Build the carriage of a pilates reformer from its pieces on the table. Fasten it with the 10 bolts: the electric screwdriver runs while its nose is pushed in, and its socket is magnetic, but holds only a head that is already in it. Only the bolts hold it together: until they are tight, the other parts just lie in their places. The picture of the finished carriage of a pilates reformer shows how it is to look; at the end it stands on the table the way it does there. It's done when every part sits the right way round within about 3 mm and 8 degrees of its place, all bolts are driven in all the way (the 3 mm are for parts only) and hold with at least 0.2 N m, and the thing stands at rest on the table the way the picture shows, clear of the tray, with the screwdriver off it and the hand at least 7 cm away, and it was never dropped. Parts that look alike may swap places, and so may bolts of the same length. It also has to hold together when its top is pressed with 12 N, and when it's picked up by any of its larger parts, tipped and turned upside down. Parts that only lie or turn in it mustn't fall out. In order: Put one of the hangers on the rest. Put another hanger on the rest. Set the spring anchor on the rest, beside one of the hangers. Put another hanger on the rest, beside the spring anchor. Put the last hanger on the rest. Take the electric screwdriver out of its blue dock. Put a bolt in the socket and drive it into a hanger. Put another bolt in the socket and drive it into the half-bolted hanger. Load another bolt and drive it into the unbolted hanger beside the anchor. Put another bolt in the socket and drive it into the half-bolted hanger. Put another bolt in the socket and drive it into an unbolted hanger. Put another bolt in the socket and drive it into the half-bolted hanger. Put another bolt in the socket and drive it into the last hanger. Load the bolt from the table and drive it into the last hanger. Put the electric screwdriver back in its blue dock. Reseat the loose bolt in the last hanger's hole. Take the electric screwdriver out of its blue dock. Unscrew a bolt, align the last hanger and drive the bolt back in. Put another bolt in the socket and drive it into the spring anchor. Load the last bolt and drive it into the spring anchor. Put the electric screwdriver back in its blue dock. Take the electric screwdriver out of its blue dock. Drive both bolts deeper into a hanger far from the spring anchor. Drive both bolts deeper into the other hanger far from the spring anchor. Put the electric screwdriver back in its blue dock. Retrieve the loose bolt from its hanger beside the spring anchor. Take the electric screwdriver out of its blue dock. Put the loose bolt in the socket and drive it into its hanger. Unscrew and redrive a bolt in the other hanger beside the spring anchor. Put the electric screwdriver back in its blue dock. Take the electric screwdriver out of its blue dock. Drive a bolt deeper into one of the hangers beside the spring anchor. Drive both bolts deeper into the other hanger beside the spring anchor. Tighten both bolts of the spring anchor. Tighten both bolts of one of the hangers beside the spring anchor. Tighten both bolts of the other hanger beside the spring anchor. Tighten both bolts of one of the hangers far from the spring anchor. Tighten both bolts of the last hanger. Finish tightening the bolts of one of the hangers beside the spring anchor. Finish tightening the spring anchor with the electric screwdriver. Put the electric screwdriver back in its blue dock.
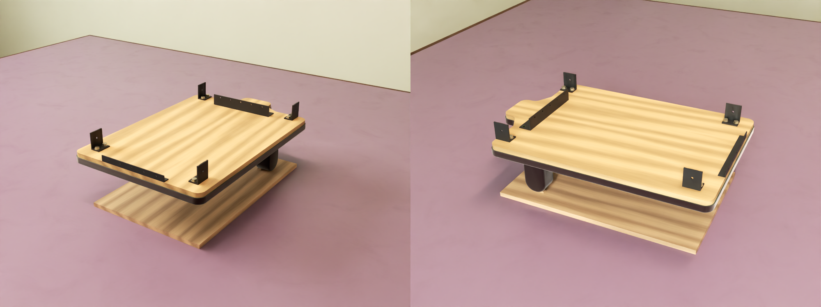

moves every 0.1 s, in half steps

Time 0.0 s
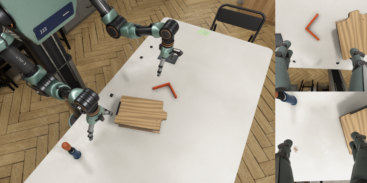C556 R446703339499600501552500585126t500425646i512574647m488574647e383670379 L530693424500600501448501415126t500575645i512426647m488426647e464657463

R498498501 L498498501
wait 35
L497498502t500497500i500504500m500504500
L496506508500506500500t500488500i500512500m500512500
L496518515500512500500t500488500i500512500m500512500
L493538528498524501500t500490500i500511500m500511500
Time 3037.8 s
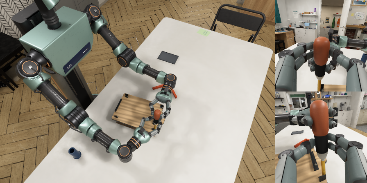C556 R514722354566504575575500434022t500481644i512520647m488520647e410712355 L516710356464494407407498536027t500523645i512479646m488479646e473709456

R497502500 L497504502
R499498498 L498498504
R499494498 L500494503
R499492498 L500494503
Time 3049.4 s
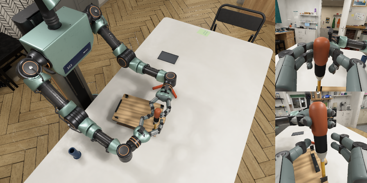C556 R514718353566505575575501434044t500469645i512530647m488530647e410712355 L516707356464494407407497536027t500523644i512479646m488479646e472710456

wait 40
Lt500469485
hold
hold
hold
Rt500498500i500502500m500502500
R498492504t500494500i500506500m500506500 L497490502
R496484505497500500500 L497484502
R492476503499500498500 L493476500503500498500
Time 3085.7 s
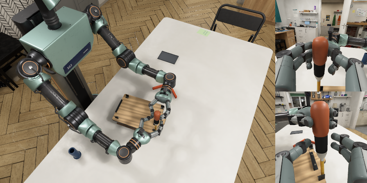C556 R514720351566505575575497434044t500469645i512530646m488530646e410711354 L515708354464498407407501536027t500520645i512476646m488476646e471709455

R497504502t500501500i500499500 L498504501
R497502502t500505500i500495500m500496500 L498504501
hold
R497500502t500505500i500495500m500496500
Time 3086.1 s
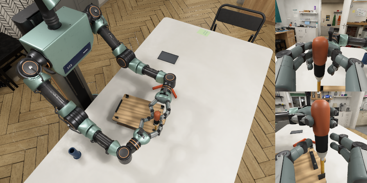C556 R514721351566505575575497434037t500472645i512526646m488527646e410711354 L515709354464497407407501536027t500520645i512476646m488476646e471709455

Rt500505500i500495500m500496500
Rt500505500i500495500m500496500
Rt500505500i500495500m500496500
Rt500505500i500501500m500496500
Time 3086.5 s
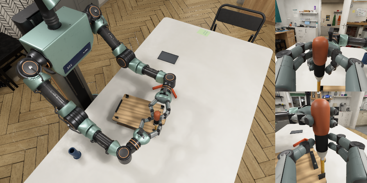C556 R514721351566505575575497434028t500478645i512523647m488523646e410711354 L515709354464497407407501536027t500520645i512476646m488476646e471709455

Rt500502500i500501500m500496500 Lm500528489
Rt500507498i500493498m500495499 L497502502
Rt500520491i500482494m500485495
Rt500531484i500474490m500476490
Rt500532482i500474489m500475489
Rt500532482i500473489m500474489
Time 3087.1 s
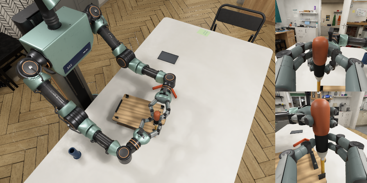C556 R514721351566505575575497434023t500481644i512521646m488521646e410711354 L515709354464497407407501536027t500520645i512476646m488476646e471709455

hold
Rt500531483
hold
hold
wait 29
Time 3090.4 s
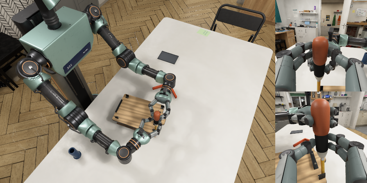C556 R514721351566505575575497434023t500481644i512521646m488521646e410711354 L515709354464497407407501536027t500520645i512476646m488476646e471709455

hold
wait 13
R498502501 L500506503
R498506501 L500510503
R498508501 L500514503
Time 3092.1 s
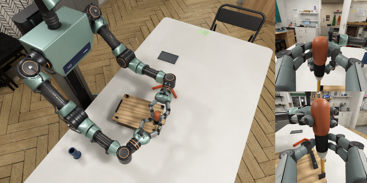C556 R514722351566505575575497434023t500481644i512521646m488521646e410711354 L515709354464497407407501536027t500520645i512476646m488476646e472709455

R498510501m500474488 L498514504
hold
L498510501
Rt500530484
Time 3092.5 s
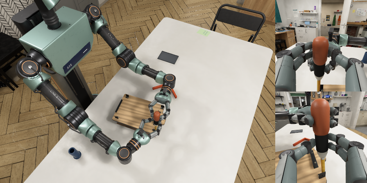C556 R514723351566504575575497434023t500482644i512521647m488521646e411711353 L515710354465497407406501535027t500521645i512477646m488477646e472709455

Rm500473488
Lt500468483
hold
R498496501i500472488 L498500504
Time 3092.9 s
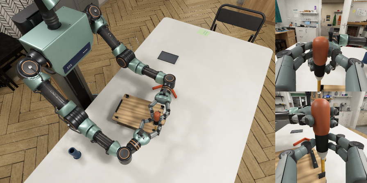C556 R513723351566504575575497434023t500482644i512522647m488521646e411710353 L515710353465497406406501535027t500521645i512477646m488477645e471709455

R500492503 L498496504
R500490503 L498494504
R500490503 L498494504
hold
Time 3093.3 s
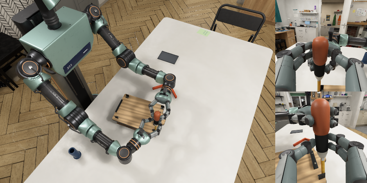C556 R514722351566505575575497434023t500482644i512521647m488521646e410711354 L515710354464498407407501535027t500520645i512476646m488477646e471709455

hold
hold
hold
hold
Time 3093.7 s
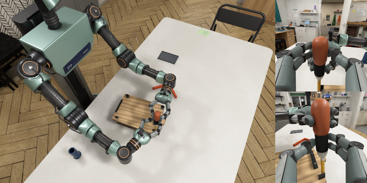C556 R514722351566505575575497434023t500481644i512521647m488521646e410711354 L515709354464498407407501536027t500520645i512476646m488477646e471709455

hold
hold
hold
R498496501499496498500t500516493i500486495m500486495 L497498502500496500500
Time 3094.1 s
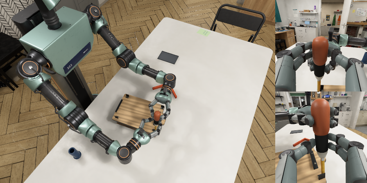C556 R514722351566505575575497434023t500481644i512521647m488521646e410711354 L515709354464498407407501536027t500520645i512476646m488476646e471709455

R498494501499490498500t500501500i500499500m500499500 L494498502500490500500
R498492501500488500500t500499500i500501500m500501500 L495496504500488500500
R497492502t500498500i500503500m500503500
Rt500498500i500504500m500504500 Lt500469484
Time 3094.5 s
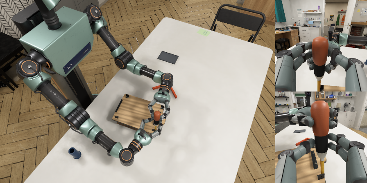C556 R514721351562504579579497439028t500478645i512523647m488523646e414706352 L515709354470498405405501530027t500520645i512476646m488476646e468713456

R497496502t500492500i500507500m500508500 L497494502
Rt500491500 L497492502
Rm500504501
R497496502 L497492502
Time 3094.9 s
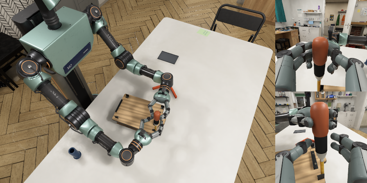C556 R514721351562505579579497438043t500470645i512529647m488530646e414706352 L515709354470498405405501530027t500520645i512476646m488476646e468713456

L497490502
R495494504
R495494504t500500501 L497488502
R497492502500502500500 L497490502500502500500
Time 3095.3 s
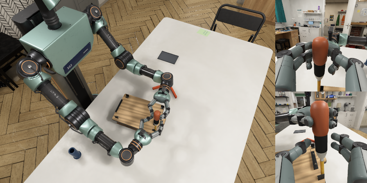C556 R514720351562505579579497438044t500469645i512530647m488530647e414706352 L515708354470498405405501530027t500520645i512476646m488476646e468713456

R498492504500504500500 L500490503500504500500
R498492504500508500500 L501490502499508498500
R498492504500508500500 L500490503499508498500
R495492504500506500500 L500492503500506500500
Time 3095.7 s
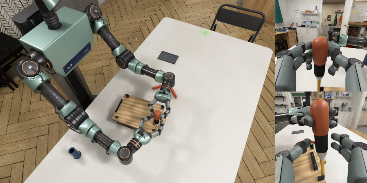C556 R514719351565505576576497435044t500469646i512530647m488530647e411710353 L515707354466498406406501534027t500520645i512476646m488476646e470710455

R497494502499504498500
hold
L497496502i500527489
hold
hold
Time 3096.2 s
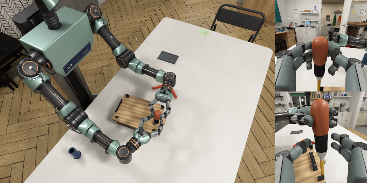C556 R514719351566505575575497434044t500469646i512530647m488530647e410711353 L515707354465498406406501535027t500520645i512476646m488476646e471710455

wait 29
Lm500527489
hold
hold
hold
hold
hold
hold
hold
hold
hold
hold
hold
hold
hold
hold
hold
hold
hold
hold
Li500528489
R497494502t500495500i500505500m500505500 L497494502
R497490502t500494500i500506500m500506500 L497488502
R497482502501500502500 L497480502
R492476503503500500500 L492474503502502499500
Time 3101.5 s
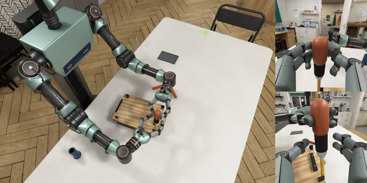C556 R514717351566505575575497434054t500464646i512534647m488535647e410711353 L515705354465498406406501535027t500520645i512476646m488476646e471710455

R485472503504500499500 L487472502503502498500
R482480506504500499500 L481478501506500498500
R482488506504500499500 L481486501506500498500
R486496505504500499500 L487496502
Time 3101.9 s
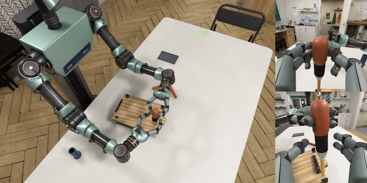C556 R511713352566503575575499434055t500463646i512535647m488535647e407714354 L512701354464502407407501536027t500520645i512476646m488476646e469711454

R492502503 L493500500
hold
hold
hold
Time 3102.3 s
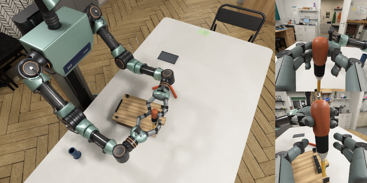C556 R510714352566501575575500434055t500463646i512535647m488535647e406715354 L512702353464502407407501536027t500520645i512476646m488476646e468711454

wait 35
Li500528488
hold
hold
hold
hold
hold
hold
hold
hold
hold
hold
hold
R497500502t500505500i500495500m500495500 L497498502
R497506502 L497504502
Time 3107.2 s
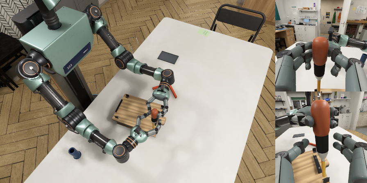C556 R510714352566501575575500434052t500465646i512534647m488534647e406715354 L512702353464502407407501536027t500520645i512476646m488476646e468711454

R498514504t500501500i500499500m500499500 L498512504
R498518504500500497500t500509498i500493499m500493499 L498518504
R500518503t500516496i500488497m500487497 L498518504
R498510501t500517495i500487497m500487497 L498510504m500527490
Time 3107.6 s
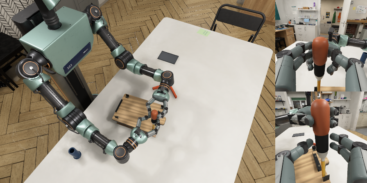C556 R510718352566500575575499434030t500477643i512524645m488524645e407715354 L512706353464502407407501536027t500520645i512476646m488476646e468712454

Rt500495501i500503500m500503500 L498502504
Rt500489503i500508502m500508502 L497498502502500499500
Rt500488503i500509502m500509502
Rt500495501i500504501m500504501 L497496502
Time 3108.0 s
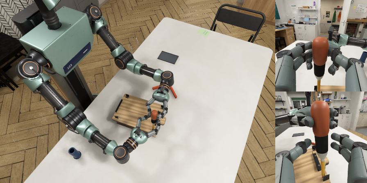C556 R510718352566500575575499434045t500468646i512530647m488530647e407714354 L512706354464503407407501536027t500520645i512476646m488476646e468712455

Rt500499500i500501500m500501500
Rt500501500i500499500m500499500
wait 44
R498498504
R497500502498500501500 L497498502t500470484
R497502502 L497502502
R496502501497500500500
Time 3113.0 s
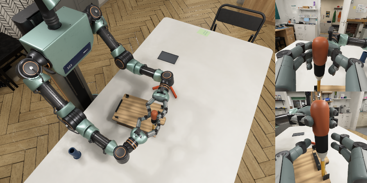C556 R510719352566501575575499434044t500469646i512530647m488530647e407715354 L512707354464503407407501536027t500520645i512477646m488476646e468712455

R498502501497500500500 L498500501
R497502500 L498500501
L497502502
R497502502 L497502502
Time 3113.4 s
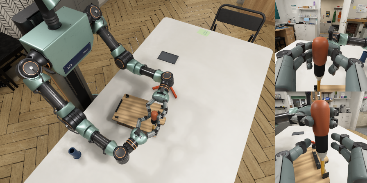C556 R510720351566502575575498434044t500469646i512530647m488530647e407714354 L512708353464503407407501536027t500520645i512477646m488476646e468712455

R497504502t500505500i500496500m500495500 L497502502
Ri500495500 L497502502
R497500502t500505500i500495500m500495500
Rt500505500i500495500m500495500 L497500502
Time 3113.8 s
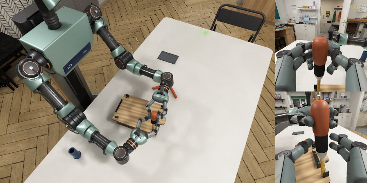C556 R510721351566502575575498434035t500473646i512526647m488525647e407714354 L511709353464503407407501536027t500520645i512477646m488476646e468712455

Rt500505500i500495500m500495500
R500498503t500505500i500495500m500495500
Rt500505500i500495500m500499500
Rt500501500i500499500m500499500
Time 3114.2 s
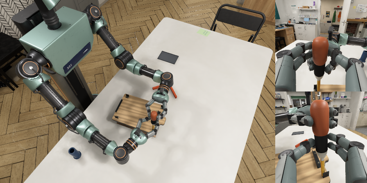C556 R510721352566502575575498434026t500479646i512522647m488522647e407714354 L511709353464503407407501536027t500520645i512477646m488476646e468712455

Rt500513495i500490497m500489497
Rt500525488i500480492m500479492
Rt500533481i500473488m500472488
Rt500532482
Rt500532483
Ri500473489
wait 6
Rm500473488
hold
